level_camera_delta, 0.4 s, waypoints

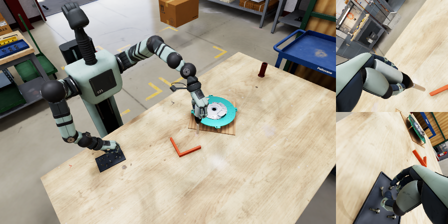R -371 959 638, 0 100 0, 94 0 35, 7, tips 14 25 91, 15 54 92, 5 37 63, -8 34 56. L 90 699 649, -2 100 -5, -57 3 82, 27, tips 13 -20 104, 20 -59 105, 6 -59 105, -9 -36 47. Base. Camera 983, -5 72 69, 100 7 0

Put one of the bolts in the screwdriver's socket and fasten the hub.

R501504499500499500500t500500500i500500500m500500500r500500500 L500499500500500500485t502472490i499511497m499517492r500500500 B500500500
